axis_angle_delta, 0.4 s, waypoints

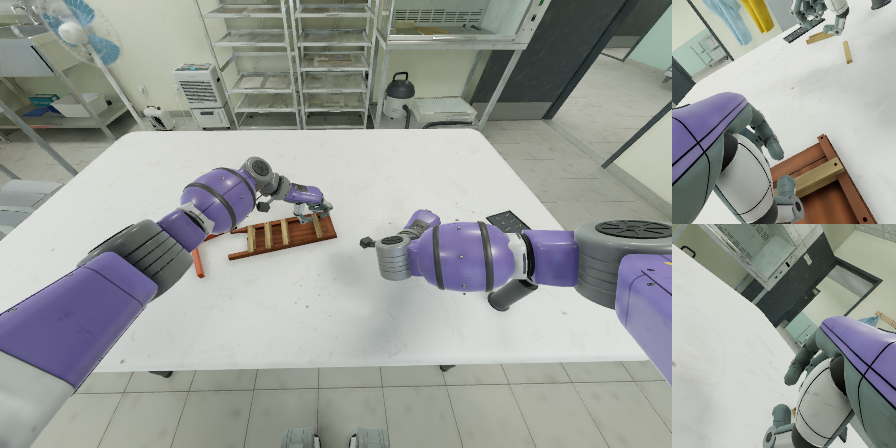R 537 -233 824, 33 -42 -85, 71 -48 51, 13, tips 17 25 106, 18 63 106, 7 44 72, -10 40 64. L 606 57 799, -3 -19 -98, -29 94 -17, 10, tips 18 -30 106, 18 -65 108, 6 -43 74, -10 -40 66. Base. Head 0 50. Camera 164 0 1307, 64 0 -77, 0 -100 0

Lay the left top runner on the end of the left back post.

right position: -3.3 -0.8 -2.2; rotation: 0.27 0.60 0.75 27.8; gripper: 1.1; thumb: 0.0 0.2 0.0; index: -0.1 0.3 0.1; middle: -0.1 -0.1 0.2; ring: 0.0 0.0 0.2
left position: 0.0 0.0 0.0; gripper: 1.0; thumb: 0.0 0.0 0.0; index: 0.0 0.1 0.0; middle: 0.0 0.0 0.0; ring: 0.0 0.0 0.0
base: 0.0 0.0 0.0
